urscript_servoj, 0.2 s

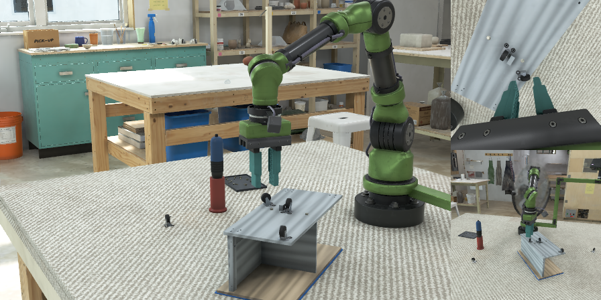R joints -27 20 -20 96 -14 77 83, 414 78 178, 1 0 -100, 98 -17 1, 28. Camera 1087 1149 540, -46 -85 -23, -88 48 -2
servoj([-0.4692, 0.3460, -0.3518, 1.6734, -0.2514, 1.3438, 1.4479])
rq_move(180)

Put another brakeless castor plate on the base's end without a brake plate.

servoj([-0.4727, 0.3469, -0.3536, 1.6777, -0.2526, 1.3397, 1.4574])
